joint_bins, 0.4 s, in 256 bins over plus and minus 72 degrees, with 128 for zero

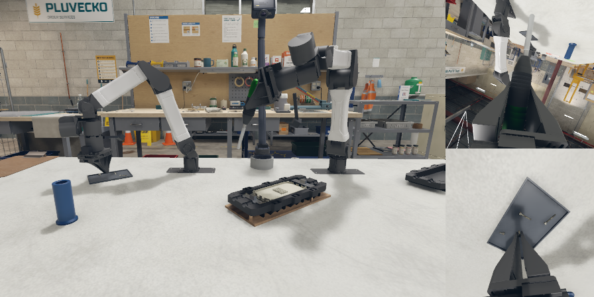R joints -67 20 103 58 90 -57, 152 -611 28, 0 1 -100, 17 99 1, 6. L joints 40 9 84 35 26 -27, 287 -79 278, -31 -91 -27, 95 -29 -13, 35. Camera 1019 -143 312, -97 -3 -22, -3 100 0

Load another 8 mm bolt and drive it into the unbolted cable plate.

128 132 128 128 128 128 10 128 128 128 128 128 128 84
